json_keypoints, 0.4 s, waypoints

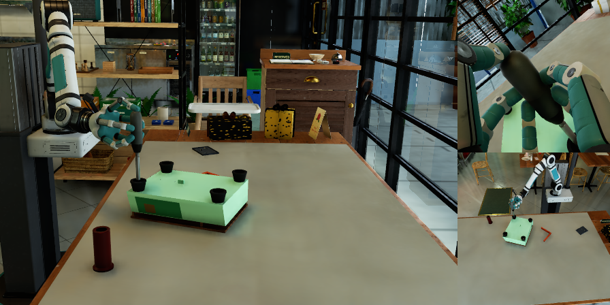R 443 -518 265, 87 -49 0, -3 -5 -100, 57, tips 0 -54 145, 20 -5 145, 19 20 144, -22 17 143, -20 -6 145. Base. Camera 712 -1854 573, -1 96 -27, 100 1 2
{"arm": {"points": [338.5, -459.2, 265.6, 444.6, -515.7, 303.6, 442.0, -519.8, 226.7], "thumb": [0.0, -54.4, 145.1], "index": [20.2, -4.6, 145.4], "middle": [18.9, 20.1, 143.7], "ring": [-21.6, 17.1, 143.0], "little": [-20.1, -5.6, 145.3]}, "base": [0.0, 0.0, 0.000]}

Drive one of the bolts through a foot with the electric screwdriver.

{"arm": {"points": [338.3, -461.5, 258.3, 444.1, -518.4, 289.1, 442.0, -521.7, 227.0], "thumb": [-1.0, -23.1, 135.9], "index": [-23.9, -8.6, 110.0], "middle": [-17.0, 10.3, 123.8], "ring": [16.2, 10.6, 124.1], "little": [23.8, -15.9, 109.5]}, "base": [0.0, -0.2, 0.000]}
